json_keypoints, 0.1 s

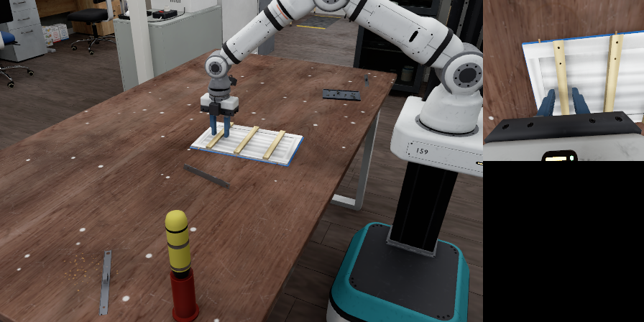R 243 -637 21, 0 0 -100, -11 99 0, 34. Base. Camera 1252 -32 603, -76 -40 -51, -46 89 0
{"arm": {"points": [243.2, -636.5, 140.9, 246.0, -663.3, 21.0, 240.0, -610.1, 20.9]}, "base": [0.0, 0.0, 0.000]}

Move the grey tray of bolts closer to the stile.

{"arm": {"points": [243.4, -636.5, 150.7, 246.0, -663.4, 30.8, 240.1, -610.2, 30.6]}}
